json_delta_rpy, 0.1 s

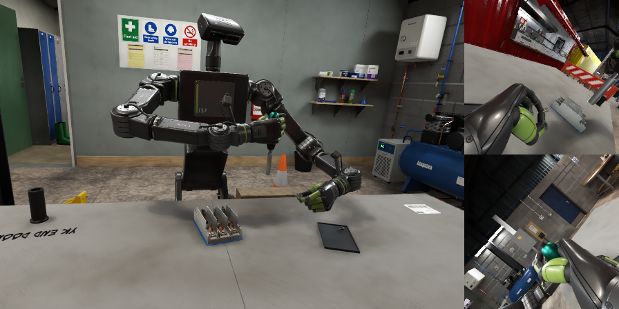R 394 177 328, -68 73 8, 73 67 14, 0, tips 35 64 103, 20 38 68, 6 37 68, -9 33 63, -22 31 61. L 495 214 96, -28 -87 -40, -92 36 -13, 0, tips 18 -41 106, 19 -54 108, 6 -45 63, -10 -43 56, -22 -41 51. Base. Camera 1237 -176 441, -94 22 -25, 21 98 6

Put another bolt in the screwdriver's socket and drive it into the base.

{"right": {"position": {"x": 0.0, "y": 5.1, "z": 2.6}, "rotation": {"roll": -0.2, "pitch": 0.2, "yaw": -0.3}}, "left": {"position": {"x": -9.8, "y": -8.4, "z": 5.2}, "rotation": {"roll": -5.0, "pitch": 3.1, "yaw": 1.6}}}
